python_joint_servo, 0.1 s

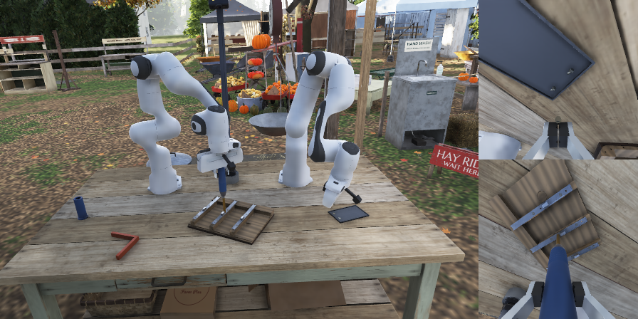R joints 21 -3 24 139 2 44 14, 399 -18 228, 0 0 -100, 50 -87 0, 32. L joints -77 18 55 152 -20 33 -129, 413 458 70, -20 -15 -97, 80 -59 -8, 2. Camera 1645 69 798, -93 -1 -38, 1 100 -5
right.servo_j([0.370, -0.052, 0.421, 2.419, 0.031, 0.773, 0.245])
right.gripper.move(0.032)
left.servo_j([-1.352, 0.310, 0.960, 2.657, -0.352, 0.583, -2.257])
left.gripper.move(0.002)

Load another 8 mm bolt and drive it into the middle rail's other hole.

right.servo_j([0.369, -0.045, 0.420, 2.423, 0.029, 0.764, 0.245])
right.gripper.move(0.000)
left.servo_j([-1.265, 0.342, 0.941, 2.574, -0.244, 0.727, -2.041])
left.gripper.move(0.000)
